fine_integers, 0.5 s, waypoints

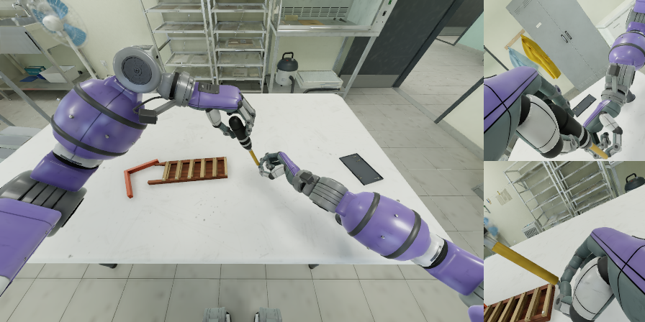R 497 -54 884, 19 88 -44, 98 -18 7, 0, tips 18 38 106, 19 50 108, 7 43 70, -10 41 62. L 474 3 1053, 9 -40 -91, -3 91 -41, 22, tips 15 -24 124, 24 -62 125, 6 -61 125, -10 -43 56. Base. Head 0 50. Camera 164 0 1308, 64 0 -77, 0 -100 0
49690,-5414,88389,-16822,-14682,-11220,0,1770,3810,10606,1925,5043,10784,680,4335,6977,-987,4082,6219,47386,272,105320,-802,29897,-6376,2204,1524,-2440,12440,2385,-6183,12499,594,-6107,12549,-976,-4307,5564,0,0,0,0,8732

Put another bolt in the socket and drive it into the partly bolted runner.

49734,-5471,88630,-16833,-14393,-11433,14,1781,3939,10543,1925,4848,10685,674,4347,7003,-986,4053,6134,47432,297,105452,-955,29907,-6407,740,1612,-4658,11841,2230,-5287,12189,568,-5000,12092,-975,-4313,5566,0,1,0,0,8724
